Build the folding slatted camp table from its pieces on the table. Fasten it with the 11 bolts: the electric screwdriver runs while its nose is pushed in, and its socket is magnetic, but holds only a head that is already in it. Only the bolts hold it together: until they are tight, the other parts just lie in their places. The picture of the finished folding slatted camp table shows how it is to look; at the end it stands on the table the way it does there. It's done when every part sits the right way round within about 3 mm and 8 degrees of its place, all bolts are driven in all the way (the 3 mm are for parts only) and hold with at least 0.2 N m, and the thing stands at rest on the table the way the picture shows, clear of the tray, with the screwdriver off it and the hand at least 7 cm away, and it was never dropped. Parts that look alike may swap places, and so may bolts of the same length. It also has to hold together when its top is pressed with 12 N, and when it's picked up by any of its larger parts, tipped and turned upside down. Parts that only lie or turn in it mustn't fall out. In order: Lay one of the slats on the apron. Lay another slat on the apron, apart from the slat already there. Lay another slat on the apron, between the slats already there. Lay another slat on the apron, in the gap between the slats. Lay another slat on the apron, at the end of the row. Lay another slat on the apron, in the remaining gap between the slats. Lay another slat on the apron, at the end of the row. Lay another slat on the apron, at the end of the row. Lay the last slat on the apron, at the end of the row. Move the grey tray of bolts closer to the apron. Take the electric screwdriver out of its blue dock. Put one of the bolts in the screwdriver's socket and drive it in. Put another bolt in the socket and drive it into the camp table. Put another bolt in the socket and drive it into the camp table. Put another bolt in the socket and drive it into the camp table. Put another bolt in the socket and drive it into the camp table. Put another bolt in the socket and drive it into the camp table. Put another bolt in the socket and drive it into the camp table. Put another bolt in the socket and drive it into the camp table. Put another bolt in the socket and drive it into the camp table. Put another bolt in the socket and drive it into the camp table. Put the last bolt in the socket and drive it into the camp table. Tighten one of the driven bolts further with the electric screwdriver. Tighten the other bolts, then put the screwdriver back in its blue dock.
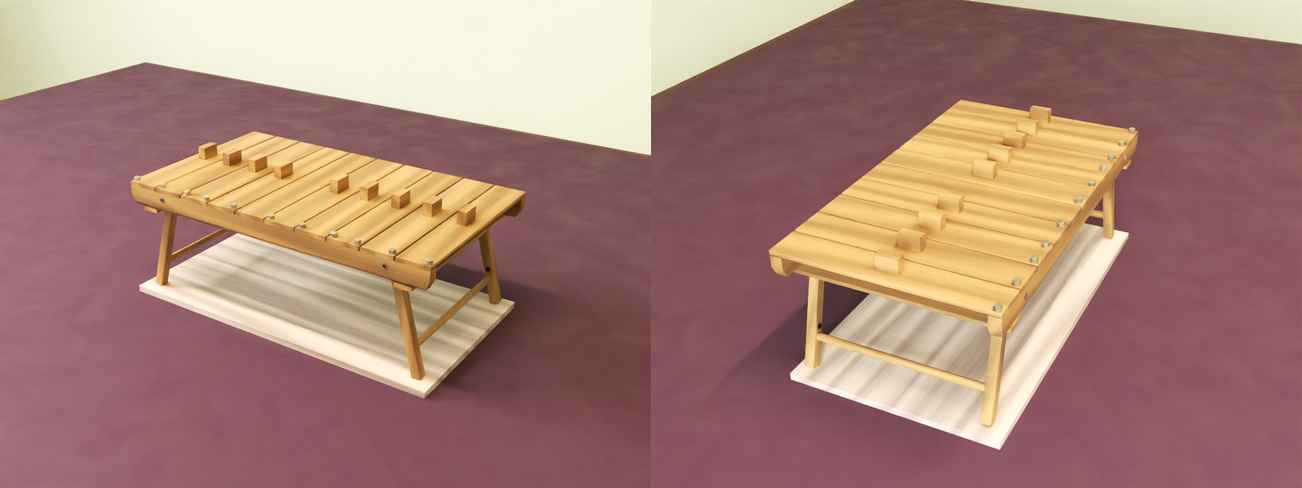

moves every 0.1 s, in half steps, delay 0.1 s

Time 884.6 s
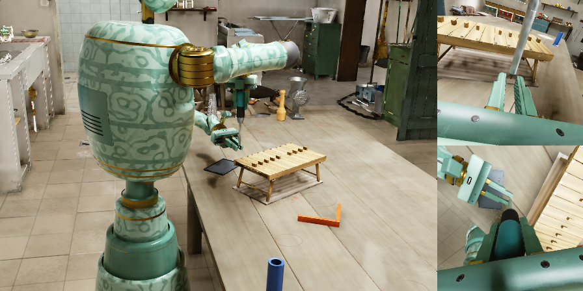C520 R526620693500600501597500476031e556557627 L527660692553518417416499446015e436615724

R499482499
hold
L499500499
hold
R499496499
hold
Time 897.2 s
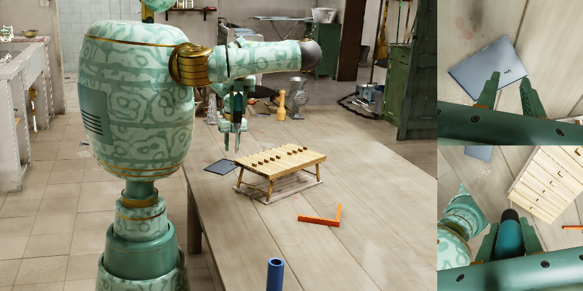C520 R522613652500600501600500496031e566552595 L519670713500600499597500525033e464571728

L499500499500500500503
hold
L500500500500500500495
L500498500
hold
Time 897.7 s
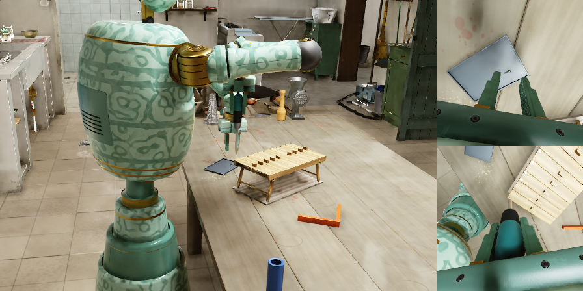C520 R521613652500600501600500496031e566552595 L519671713500600499597500525031e464572728

hold
hold
hold
hold
hold
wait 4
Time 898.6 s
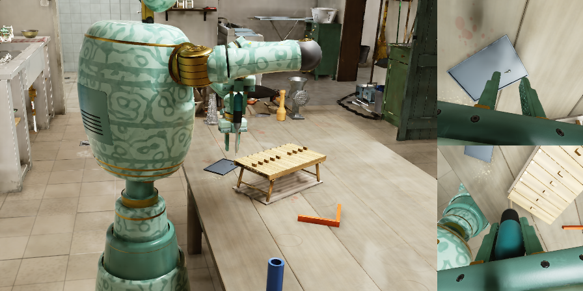C520 R521613652500600501600500496031e566552595 L519671713500600499597500525031e464572728

hold
hold
hold
hold
hold
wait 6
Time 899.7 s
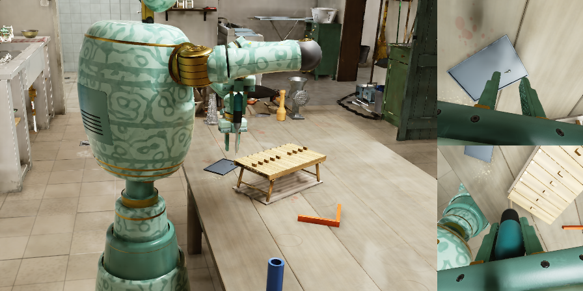C520 R521613652500600501600500496031e566552595 L519671713500600499597500525031e464572728

hold
hold
hold
hold
hold
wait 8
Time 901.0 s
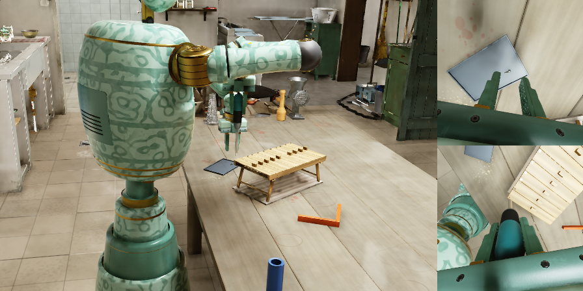C520 R521613652500600501600500496031e566552595 L519671713500600499597500525031e464572728

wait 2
L499500499500502500496
R497500500 L499504496500514500500
R497504500 L497510491500532500495
R499508501 L498514489500558500500
R499510501 L498518486500578500495
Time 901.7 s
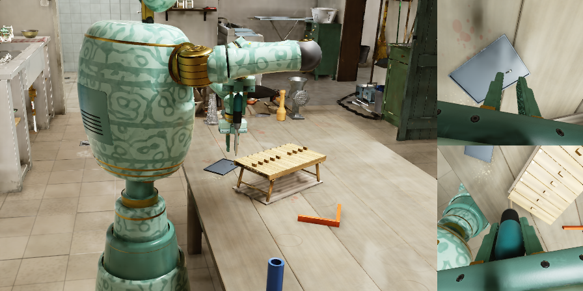C520 R521613652500600501600500496031e566552595 L519672712500600499599501513022e464572728

R497510500 L496524484501586499500
R497510500 L496528484500580497495e500528492
R497506500 L498534486500556500500
R499502501 L499536490500532500497
L499528493500514500500
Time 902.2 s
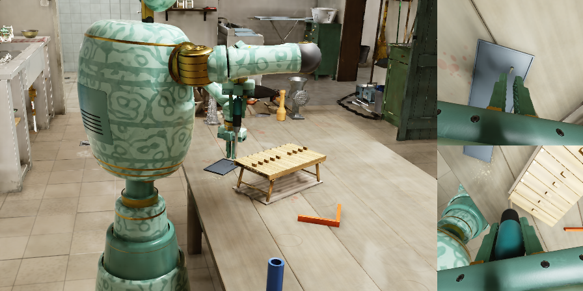C520 R521616652500600501600500496031e566554596 L519679708499600499585500448012e465578725

L499514499
L499506499
hold
R499498499
hold
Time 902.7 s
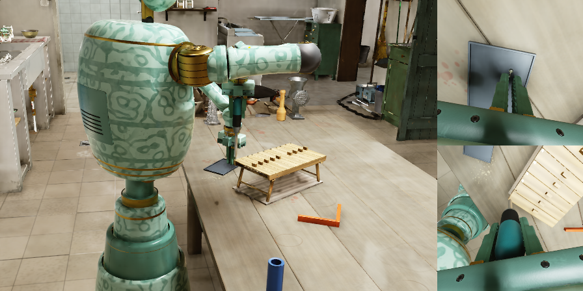C520 R521617653500600501600500496031e566554596 L519683708499600499582501443008e466581723

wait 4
R500500500
R499502501
R497502500
R497502500
R497502497
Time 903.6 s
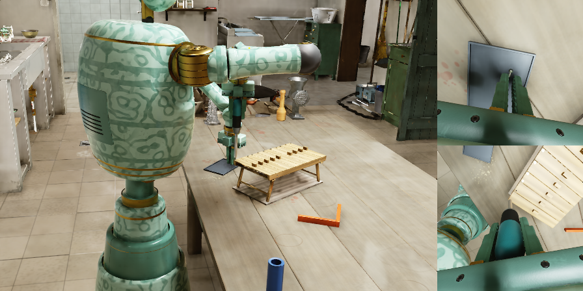C520 R521618653500600501600500496031e566554596 L519683708499600499582500443008e466581723

hold
R500500497
R501500499500500500500
R501500499
R501500501
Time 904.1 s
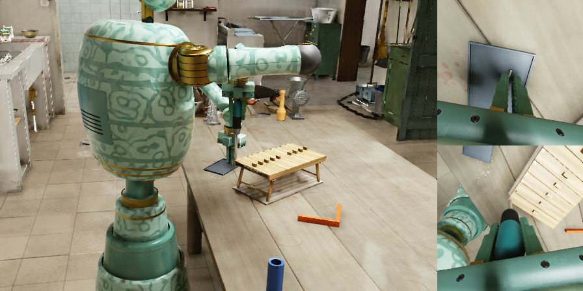C520 R521618652500600502600501496031e566555595 L519683708499600499582500443008e466581723

R500500503
R499500501
R497500500
hold
R499500499
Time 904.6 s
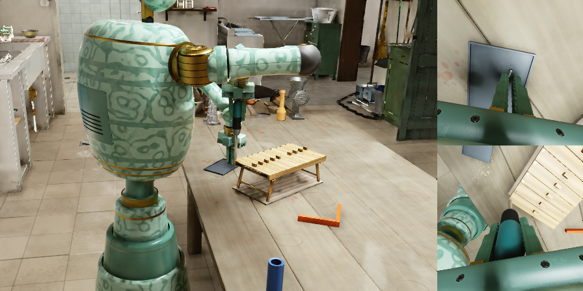C520 R521619653500600501600500496031e566555596 L519683708499600499582500443008e466581723

hold
hold
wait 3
Re501522499
hold
hold
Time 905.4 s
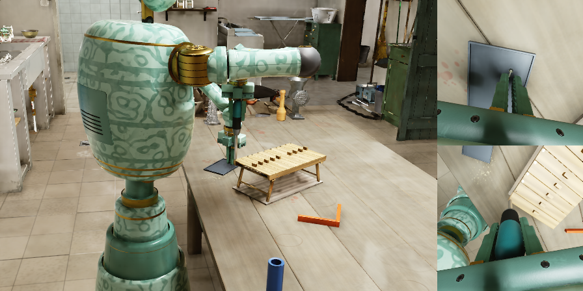C520 R521619653500600502600500496031e566557596 L519683708499600499582500443008e466581723

hold
hold
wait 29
R499504499
R499506499
R499508499
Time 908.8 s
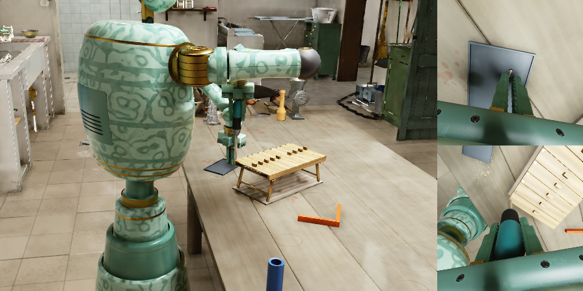C520 R521619653500600502600500496031e566558596 L519683708499600499582500443008e466581723

R500508500
hold
hold
hold
hold
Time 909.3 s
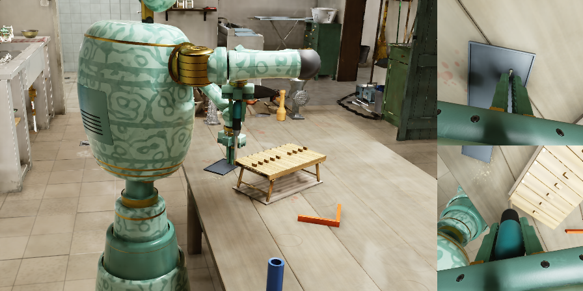C520 R521620653500600502600500496031e566558596 L519683708499600499582500443008e466581723

hold
hold
hold
hold
R499506499
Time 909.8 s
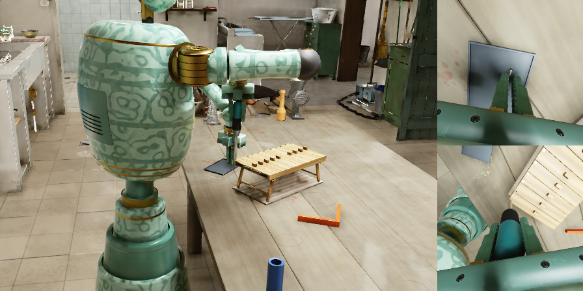C520 R521620653500600502600500496031e566558596 L519683708499600499582500443008e466581723

hold
L499500501
R500506500 L497502503
L497506503
L499510501
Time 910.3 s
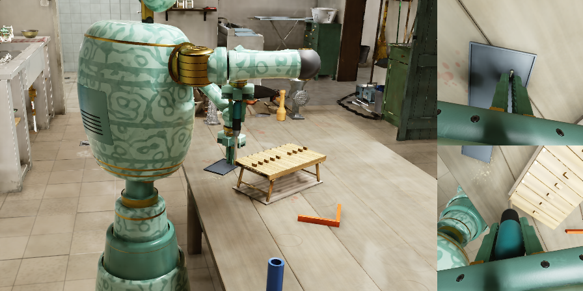C520 R521620653500600502600500496031e566558596 L518684708499600499582500443008e465581723

R499506499 L500510500
L500508500
L500506500
R501506499
hold
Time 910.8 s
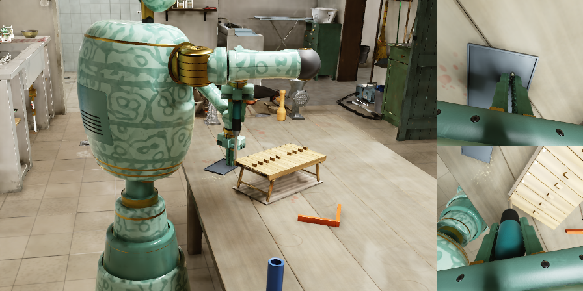C520 R521620653500600502600500496031e566558596 L518686708499600499582500443008e465583723

R500508500
hold
hold
hold
hold
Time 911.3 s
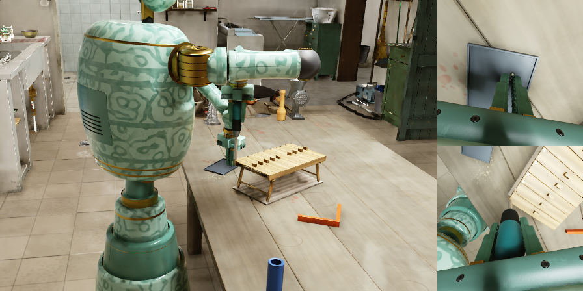C520 R521621653500600502600500496031e566559596 L518686708499600499582500443007e465583723

L497502500500500500497
hold
R500508500
L500502500
L500500500500500500497
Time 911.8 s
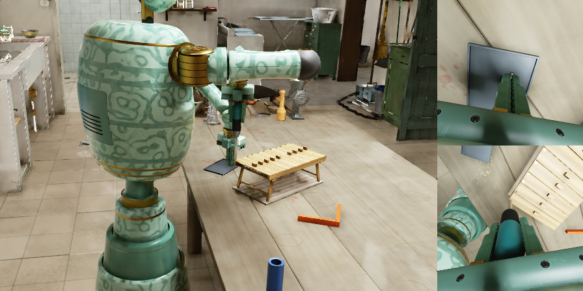C520 R521621653500600502600500496031e566559596 L518686708499600499582500443002e465583723

L499496499
L502484496500502500500
L507466490497508497505
L516450485493518493500
L523438475489536485500
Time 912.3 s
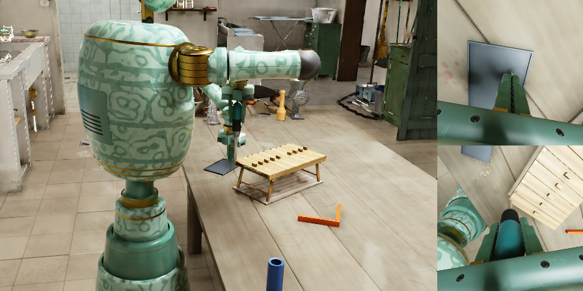C520 R521621653500600502600500496031e566559596 L519681707501600498579498439002e465580724

L532432464485552478500
L541434450483566473500
R500508497 L544438442481574465500
L543446438486576458500
L543454441489574453500
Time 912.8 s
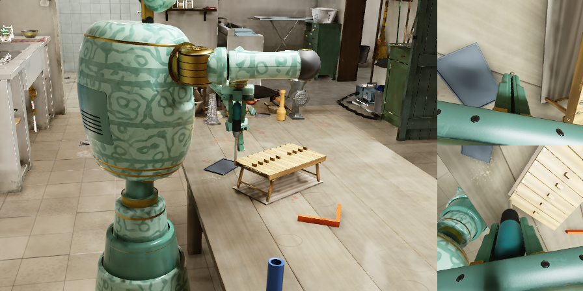C520 R521621653500600502600500496031e566559596 L530664695519596479531474409002e462573730

R500506500 L547460439492574450500
L549462441496572446500
L550470439499566443500
L550476442501562439500
L546488446503554442500
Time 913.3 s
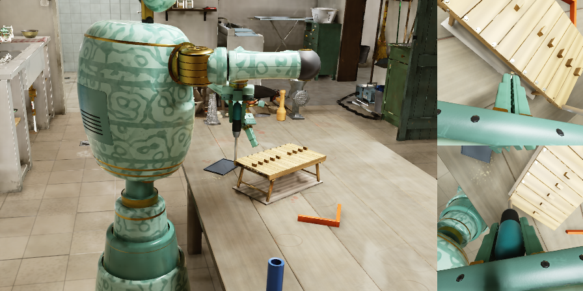C520 R521621653500600502600500496031e566559596 L543653678541580456455476414002e459579731

R500508500 L537498457505544449500
L526510470503530462500
L515516481501516477500
L506518489502508490500
L502514496
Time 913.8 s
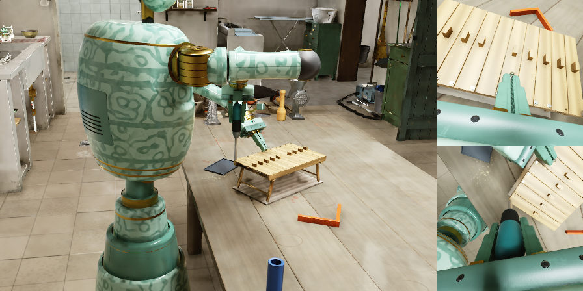C520 R521621653500600502600500497031e566559596 L551654670551566444427499432002e458593725

L500508500500500500500
L500504500
hold
hold
hold
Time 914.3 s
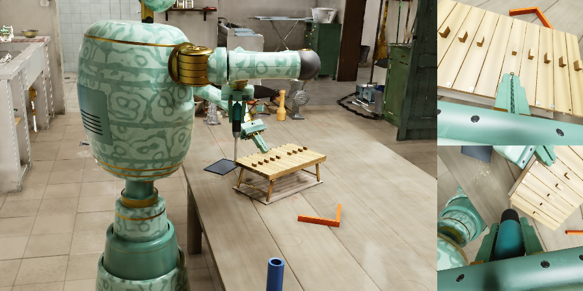C520 R521621653500600502600500496031e566559596 L551655669551565444426500432002e458594724

hold
hold
hold
hold
hold
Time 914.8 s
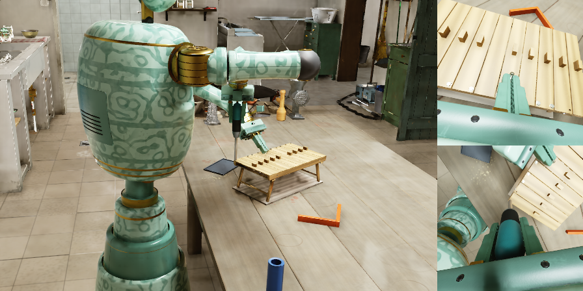C520 R521621653500600502600500496031e566559596 L551655669551565444426500432002e458594724

hold
hold
hold
hold
hold
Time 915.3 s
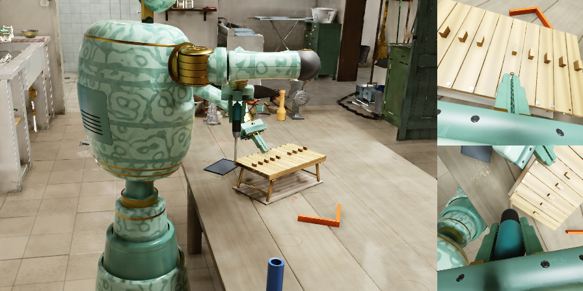C520 R521621653500600502600500496031e566559596 L551655669551565444426500432002e458594724

hold
hold
hold
hold
hold
